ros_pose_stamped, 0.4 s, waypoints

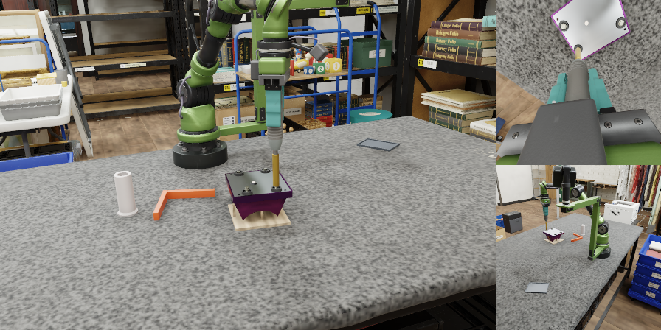R 504 50 241, -1 -2 -100, -86 51 0, 31. Camera 1345 -289 467, -89 29 -34, 33 94 -4
pose: {position: {x: 0.5041, y: 0.0502, z: 0.2414}, orientation: {x: 0.497, y: -0.868, z: 0.005, w: 0.010}}
gripper: {position: 0.0310}

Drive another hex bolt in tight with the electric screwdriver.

pose: {position: {x: 0.5041, y: 0.0495, z: 0.2307}, orientation: {x: 0.497, y: -0.867, z: 0.005, w: 0.011}}
gripper: {position: 0.0000}
